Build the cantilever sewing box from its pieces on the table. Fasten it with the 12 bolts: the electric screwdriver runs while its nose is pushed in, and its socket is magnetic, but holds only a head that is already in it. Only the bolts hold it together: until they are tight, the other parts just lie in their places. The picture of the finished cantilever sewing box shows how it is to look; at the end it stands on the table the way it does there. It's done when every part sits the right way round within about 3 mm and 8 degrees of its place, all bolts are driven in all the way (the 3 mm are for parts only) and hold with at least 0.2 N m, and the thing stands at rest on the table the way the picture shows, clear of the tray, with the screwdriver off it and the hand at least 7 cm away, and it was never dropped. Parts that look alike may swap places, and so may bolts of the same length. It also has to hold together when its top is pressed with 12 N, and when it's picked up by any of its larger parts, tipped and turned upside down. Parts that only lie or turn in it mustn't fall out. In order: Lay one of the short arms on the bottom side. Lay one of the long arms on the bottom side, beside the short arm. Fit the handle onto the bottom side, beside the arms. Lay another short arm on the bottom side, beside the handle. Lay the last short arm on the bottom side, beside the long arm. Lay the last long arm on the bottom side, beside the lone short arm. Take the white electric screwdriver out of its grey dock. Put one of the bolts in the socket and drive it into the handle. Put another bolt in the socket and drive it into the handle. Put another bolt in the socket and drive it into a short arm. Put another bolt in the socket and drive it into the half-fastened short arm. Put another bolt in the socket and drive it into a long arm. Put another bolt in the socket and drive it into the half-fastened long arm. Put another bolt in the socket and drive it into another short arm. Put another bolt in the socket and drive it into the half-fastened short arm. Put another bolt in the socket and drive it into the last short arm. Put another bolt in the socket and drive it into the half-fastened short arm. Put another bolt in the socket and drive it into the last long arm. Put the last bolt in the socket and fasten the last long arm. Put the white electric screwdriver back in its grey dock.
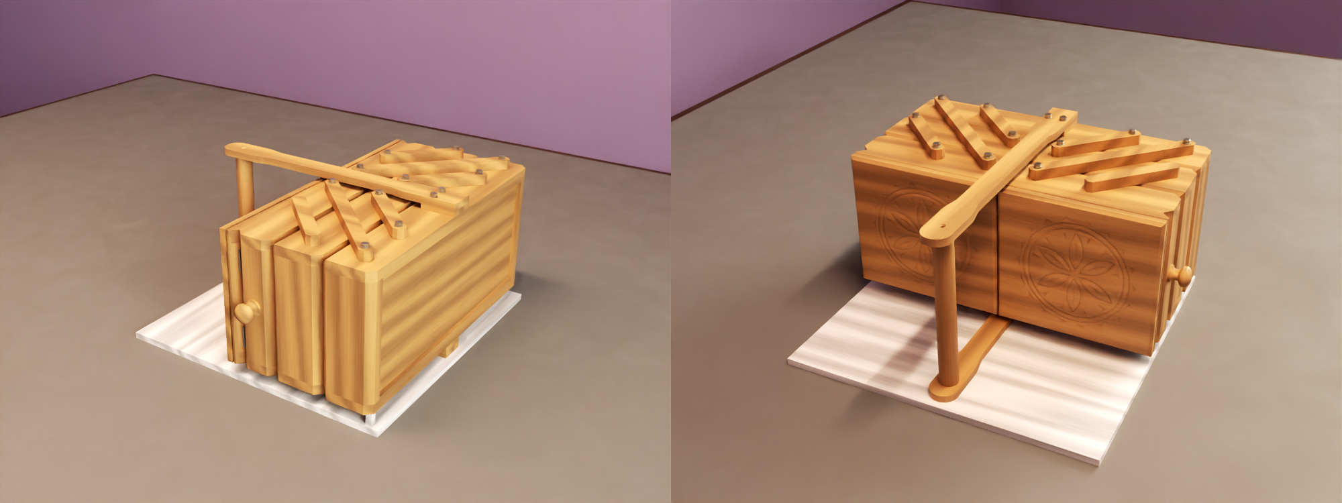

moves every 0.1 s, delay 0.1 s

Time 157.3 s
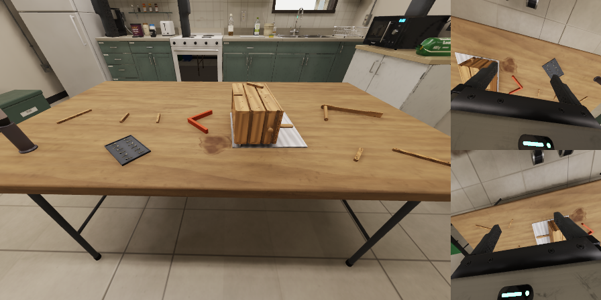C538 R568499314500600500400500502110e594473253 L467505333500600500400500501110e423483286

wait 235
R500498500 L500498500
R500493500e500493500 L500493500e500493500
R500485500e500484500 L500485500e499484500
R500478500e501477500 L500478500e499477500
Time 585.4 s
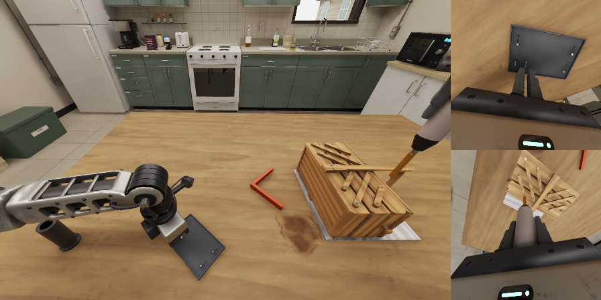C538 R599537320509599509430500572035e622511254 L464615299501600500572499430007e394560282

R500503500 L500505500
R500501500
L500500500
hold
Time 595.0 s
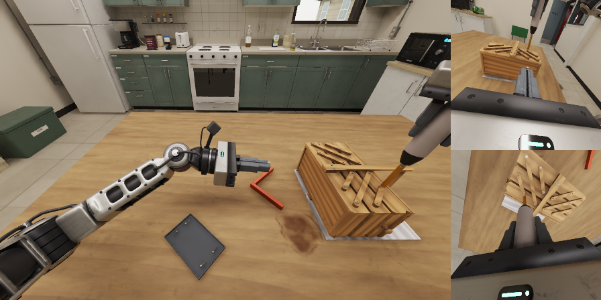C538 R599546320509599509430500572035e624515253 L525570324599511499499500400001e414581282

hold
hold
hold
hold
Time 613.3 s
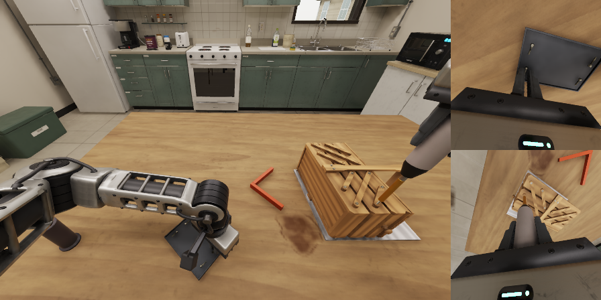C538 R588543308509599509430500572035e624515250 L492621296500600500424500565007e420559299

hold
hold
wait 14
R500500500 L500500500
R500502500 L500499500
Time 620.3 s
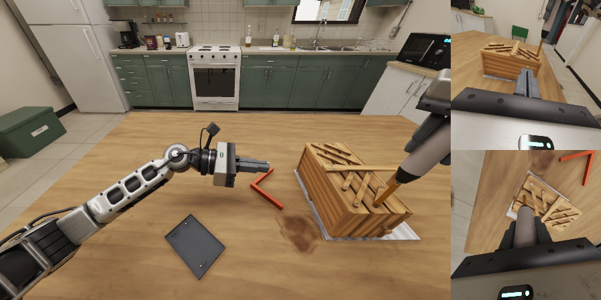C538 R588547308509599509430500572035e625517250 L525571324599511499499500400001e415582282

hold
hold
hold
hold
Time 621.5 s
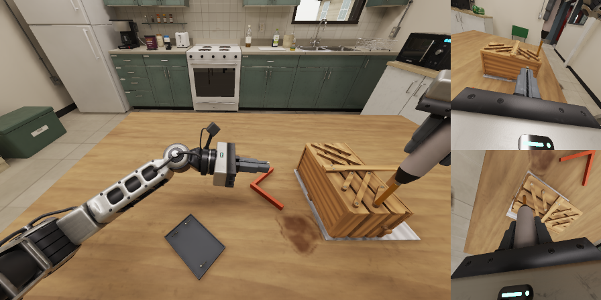C538 R588547308509599509430500571035e625517250 L525571324599511499499500400001e415582282

hold
hold
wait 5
R501503500
R501501500
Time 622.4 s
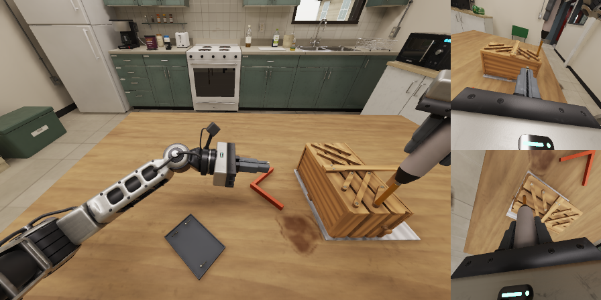C538 R588547308509599509430500572035e625517250 L525571324599511499499500400001e415582282

R500499500
R500497500
R500495500
R497490501e497491502
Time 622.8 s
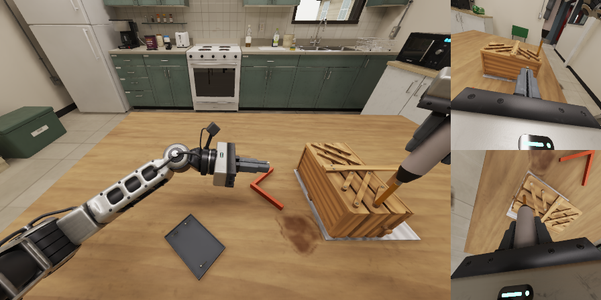C538 R587546308509599509430500572035e625517250 L525571324599511499499500400001e415582281

R493483502
R484478504
R476479507 L500500500
R467478510
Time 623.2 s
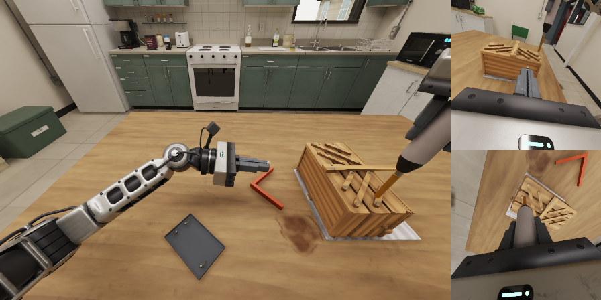C538 R581538310509599509430500572035e621509254 L525571324599511499499500400001e415582282

R461479512
R457482513
R455486514e473473525
R454490514
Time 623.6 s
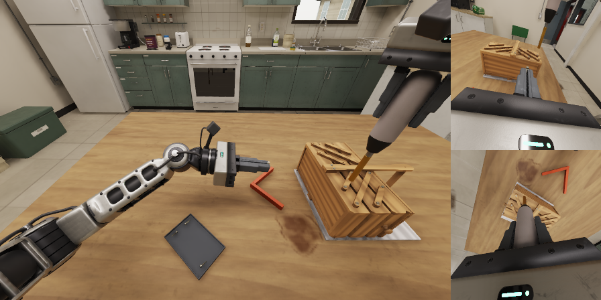C538 R564531315509599508430500572035e611498265 L525571324599511499499500400001e415582282

R453492514
R452494514
R452495514e464483524
R454496513
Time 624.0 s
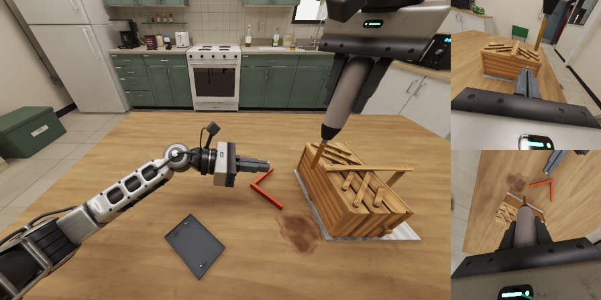C538 R543529321509599509430500572035e597490276 L525571324599511499499500400001e415582281

R457496513
R465497511
R473497508
R484498504
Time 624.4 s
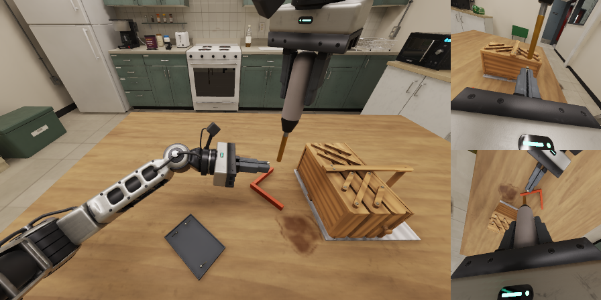C538 R528528325509599509430500572035e583487283 L525571324599511499499500400001e415582281

R493498502
R498499501
hold
hold
hold
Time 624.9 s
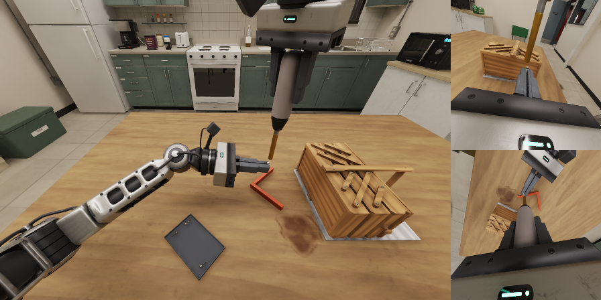C538 R526528326509599509430500572035e582487284 L525571324599511499499500400001e415582281

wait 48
L500499500
L501498501
L502497502
L502496502
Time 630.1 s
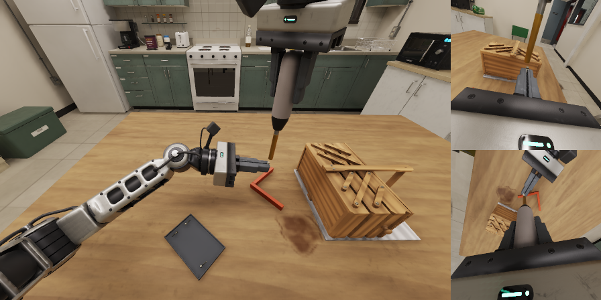C538 R526528326509599509430500572035e582487284 L525571324599511499499500400001e415582282

L502495502
L501494501
L500494500
L500493500
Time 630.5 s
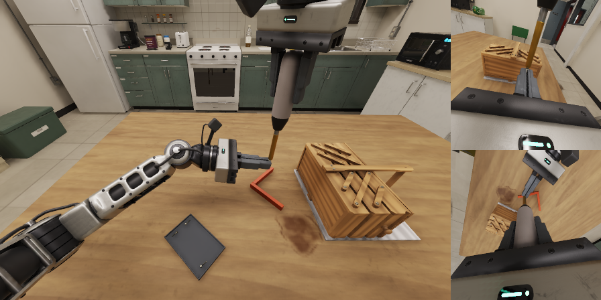C538 R526528326509599509430500572035e582487284 L525569325599512499499500400001e416581283

L500493500
L500493500
L500494500
hold
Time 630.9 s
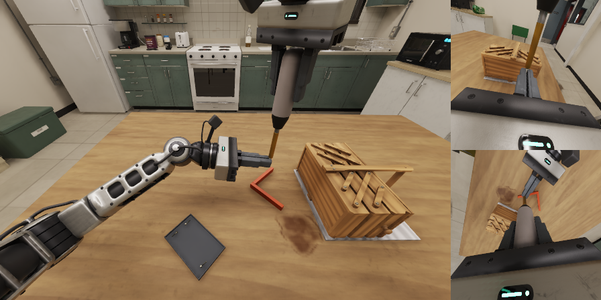C538 R526527326509599509430500572035e582487284 L525567325599512499499500400001e415580284

hold
L500498500
L500499500
L500501499
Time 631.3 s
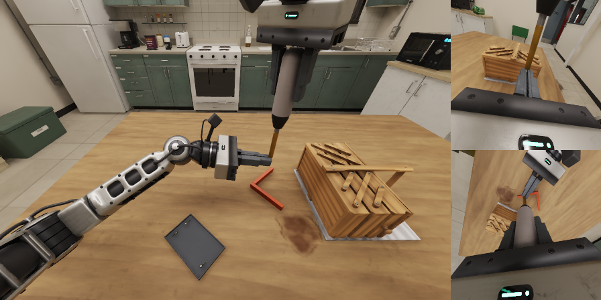C538 R526527326509599509430500572035e582487284 L525567325599512499499500400001e415580284

L500501500
hold
hold
hold
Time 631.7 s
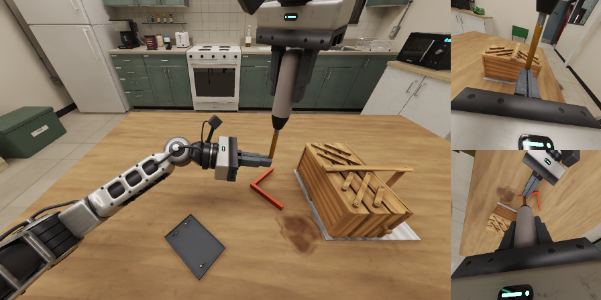C538 R526528326509599509430500572035e582487284 L526567325599512499499500400001e416580284

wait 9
L500499500500500500514
L500499500500500500508
hold
L500502499
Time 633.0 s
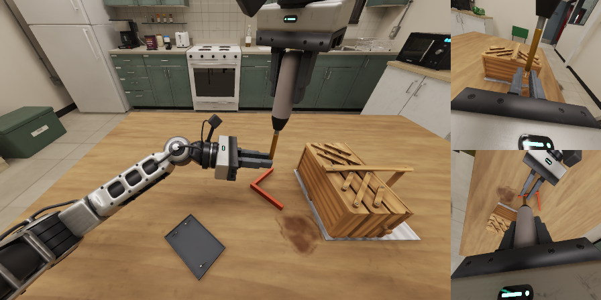C538 R526528326509599509430500572035e582487284 L526567325599512499499500400010e416580284

hold
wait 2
L499503500
L497504500
R501498500 L493505499
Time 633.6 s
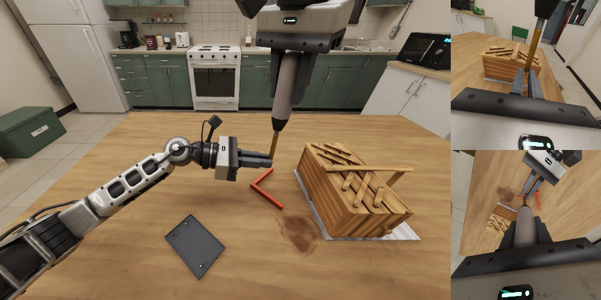C538 R526529326509599509430500572035e582488284 L525567325599511499499500400010e415580283

R504498500e501497497 L488505499502501501500
R512498503 L483506497506502504500
R519499505 L481508494511502507500
R531501508 L482512490517504511500
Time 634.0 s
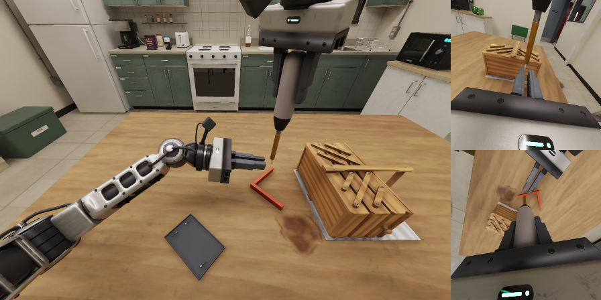C538 R529528327509599509430500572035e585488283 L520570324599515498497506400007e410580281

R540502510 L484516486523506514500
R546503512 L486519484527509517500
R548503513e524510489 L486522483528511519500
R549503513 L486522483528514519500
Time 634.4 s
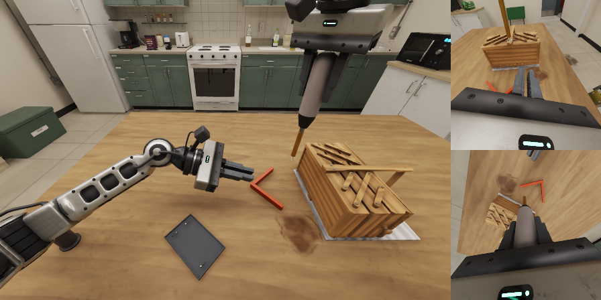C538 R546530332509599509430500572035e595493280 L513577318593537498483537409007e403574281

R549502513 L485523482528516519500
R550503513 L484523482527518520500
R550503513 L484523482526520520500
R548504512e513508492 L484522482524522520500
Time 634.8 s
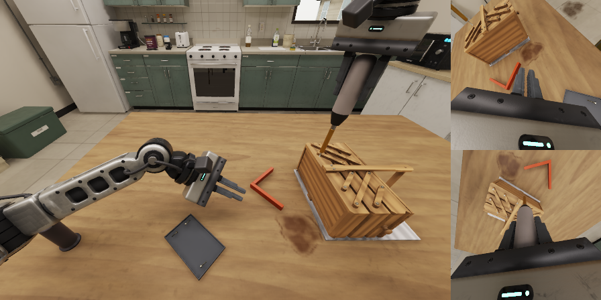C538 R567531337509599509430500572035e604498276 L507586311577563498449560438007e400568283

R544505511 L484521481523523520500
R535507509 L483521481521525520500
R524510507 L483521482518527520500
R514511504 L483520483516528520500
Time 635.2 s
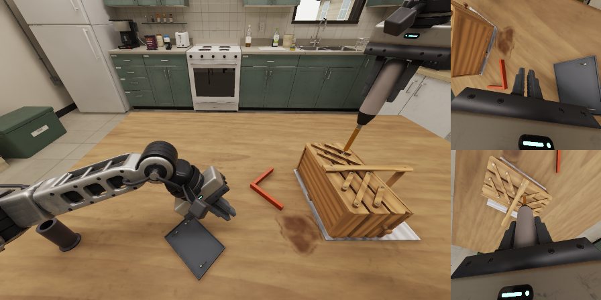C538 R585535342509599509430500572035e608502274 L500596303555584498417553481007e401563287

R506510502 L483519482514529520500
R502507500 L483519481512529520500
R500503500 L483519482509530520500
R499501500 L483519484507529519500
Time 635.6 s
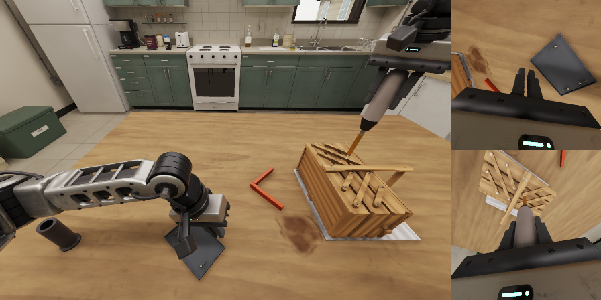C538 R587539343509599509430500572035e609503273 L493604295527596499408526528007e407560293

L485519486505527517500
L488519488503521514500
L492518491502515510500
L495516494501509506500
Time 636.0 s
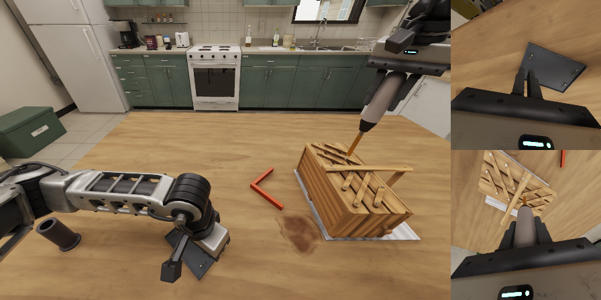C538 R587539343509599509430500572035e609504273 L487612290504600500421503561007e413560296

L498513497500504503500
L499509499
L500505500
hold
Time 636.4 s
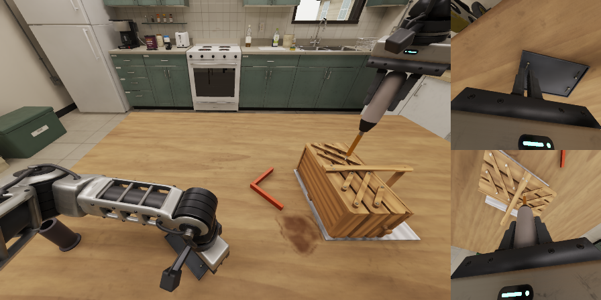C538 R587539343509599509430500572035e609503273 L486617288499600500424500565007e414561296

hold
hold
hold
hold
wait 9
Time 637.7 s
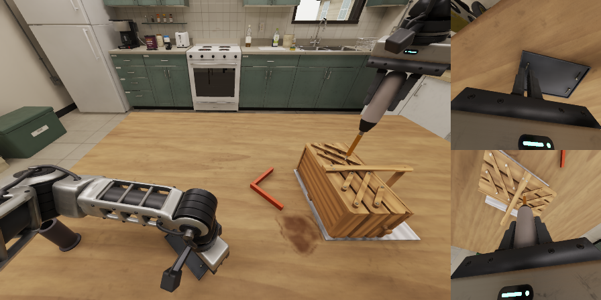C538 R587539343509599509430500572035e609503273 L486617289500600500424500565007e414561296

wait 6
L500500499
R500500499 L499501499
R499502499 L498502499
R499504500 L497503499
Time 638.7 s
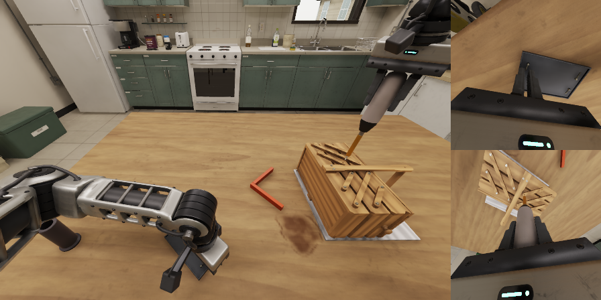C538 R587540343509599509430500572035e609504273 L486618288500600500424500565007e414561296

R499504500 L497504498
R500503500 L498503499
R500502499 L499502500
R500501499
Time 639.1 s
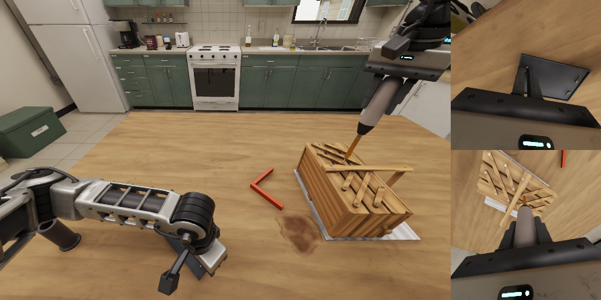C538 R587542343509599509430500572035e609505273 L485619288500600500424500565007e413562295

R500501500 L500502500
hold
R500501500 L500502500
R499501499 L499502500
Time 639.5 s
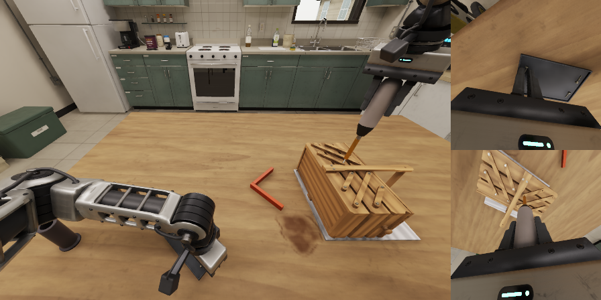C538 R587543343509599509430500572035e610505273 L485620288500600500424500565007e413562295

R499501499 L499502500
R500501500 L499503500
hold
hold
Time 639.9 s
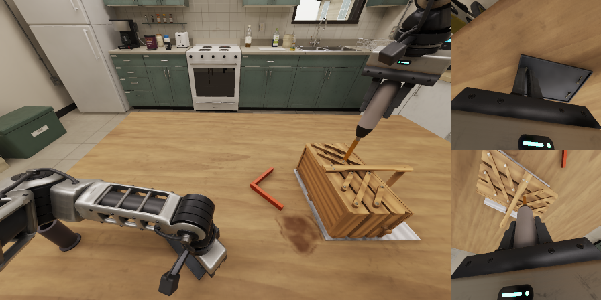C538 R587544343509599509430500572035e610505273 L485621288500600500424500565007e413562295

L500501500500500500493
hold
hold
hold
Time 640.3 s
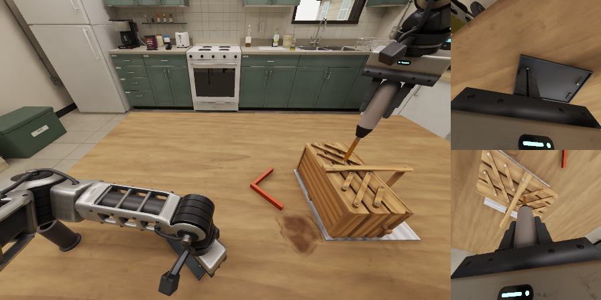C538 R587544343509599509430500572035e610505273 L485621288500600500424500565001e413562295

hold
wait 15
R500501500 L500500500
R500503500 L500498500
R500504499 L501494500
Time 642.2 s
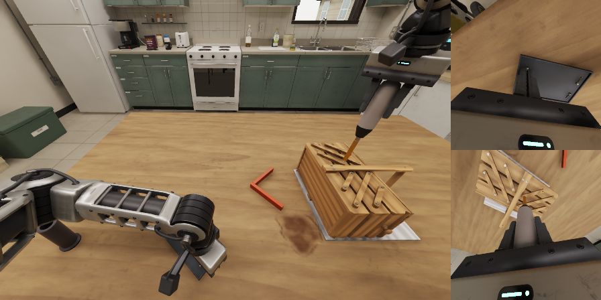C538 R587544343509599509430500572035e610506273 L485620288500600500424500565001e413562295

R500504499 L502490501500498498500
R500504499 L505486504500493495500
R500506500 L508483506499487492500
R500506500 L513481510497481488500
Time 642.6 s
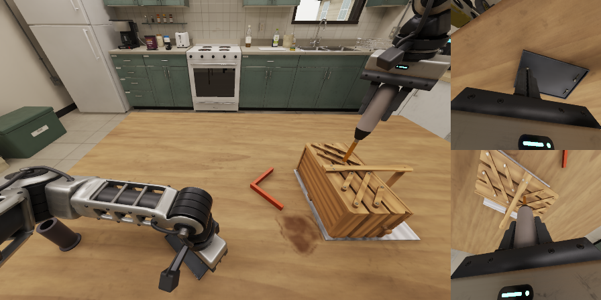C538 R587546343509599509430500572035e611506273 L487615290506600500418505557001e411561295

L517481513495476485500
L519481515493473482500
L520481516492471481500
L520481517490470480500
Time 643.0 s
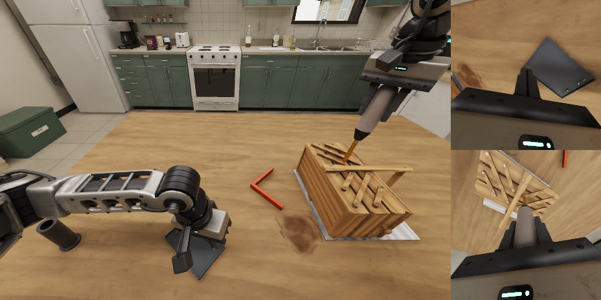C538 R587546343509599509430500572035e611506273 L494607296531595498407531521001e406562291

R500505500 L521480518487471480500
L520480519485472480500
L521479518483473481500
L520479518481474481500
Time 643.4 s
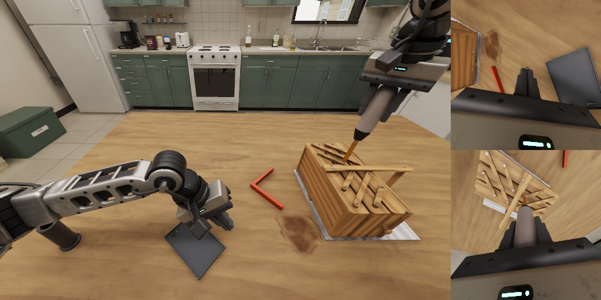C538 R587546343510599510430500572035e611506273 L503598303558581498421556474001e403566286

L520478518479476480500
L520478518477478480500
L520477518475479480500
L519477517474481480500
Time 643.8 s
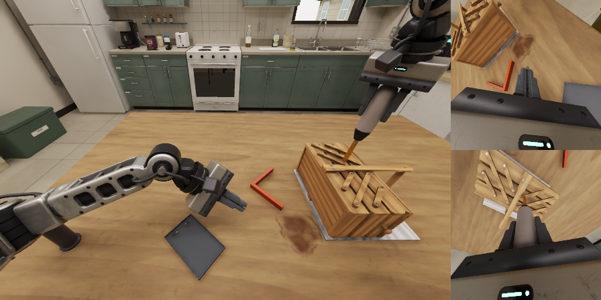C538 R587546343510599509430500572035e611506273 L511588311580560497454558432001e404572283

L518477517473483481500
R500505500 L518477517472485481500
L518477517472488481500
L517479516473490482500
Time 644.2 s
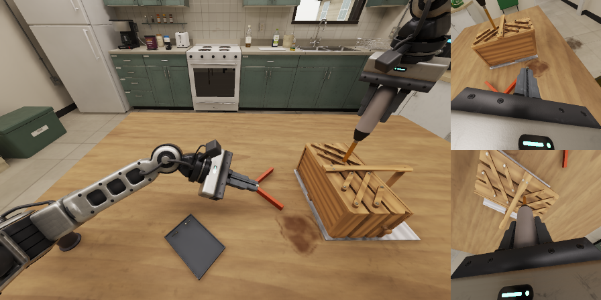C538 R587546343510599509430500572035e611506273 L519578318594534497485532406001e409578282

L515481515475492484500
L512485512479494487500
R501505500 L508489509485496491500
L505494506492498494500
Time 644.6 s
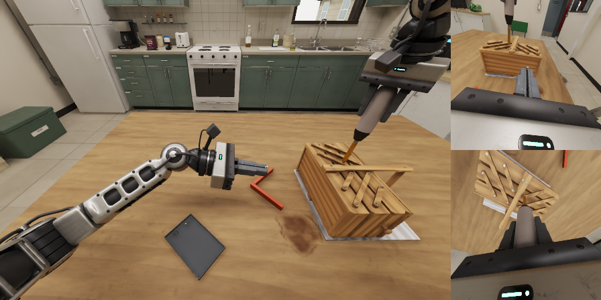C538 R587546343510599509430500572035e611507273 L524572323599514499498503400001e415583281

L502497503496499497500
hold
L500500500
hold
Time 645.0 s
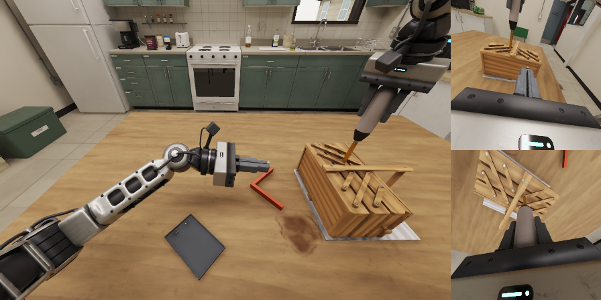C538 R587546343509599509430500572035e611507273 L525571324599511499499500400001e416583281

hold
R500505500
hold
hold
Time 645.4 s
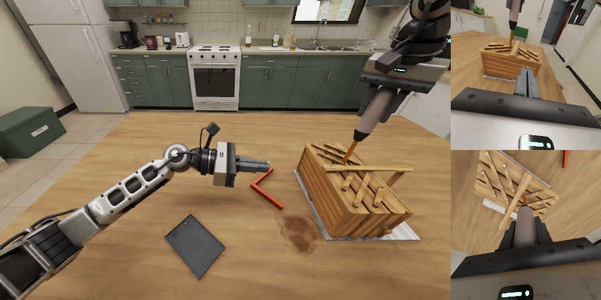C538 R587547343509599510430500572035e611507273 L525571324599511499499500400001e416583281

hold
hold
hold
hold
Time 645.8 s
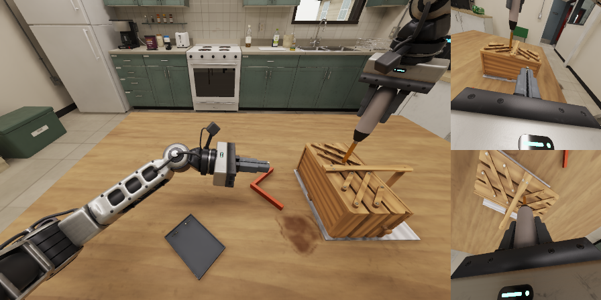C538 R587547343509599509430500572035e611507273 L525571324599511499499500400001e416583281

hold
hold
R500505500
hold
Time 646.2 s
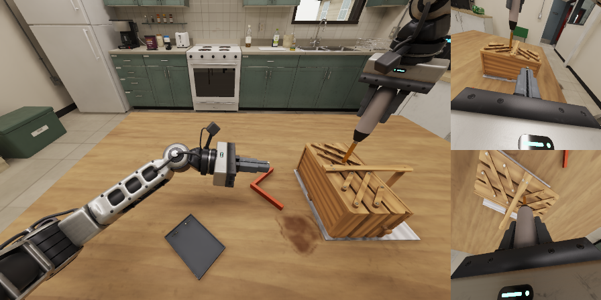C538 R587547343510599509430500572035e611507273 L525571324599511499499500400001e416583281

hold
hold
R501505501
hold
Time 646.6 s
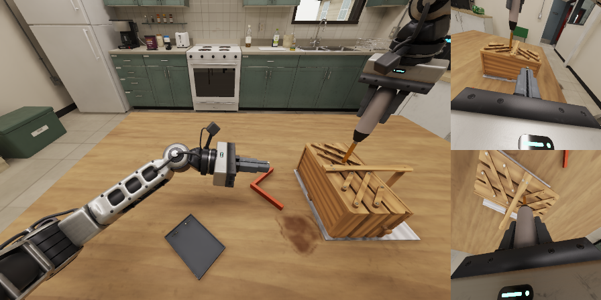C538 R587547343509599509430500572035e611507273 L525571324599511499499500400001e416583281

hold
hold
hold
R500505500
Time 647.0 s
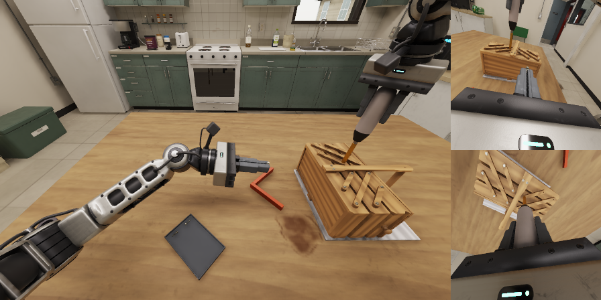C538 R587547343509599509430500572035e611507273 L525571324599511499499500400001e416583281

hold
hold
hold
hold
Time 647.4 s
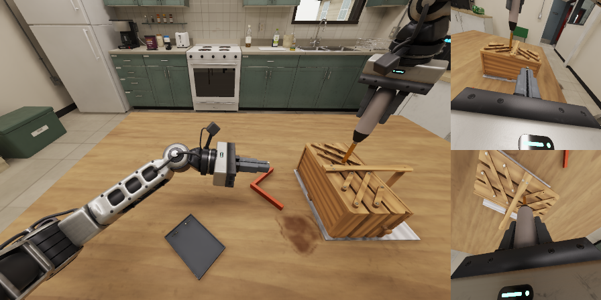C538 R587547343509599509430500572035e611507273 L525571324599511499499500400001e416583281

hold
hold
hold
hold
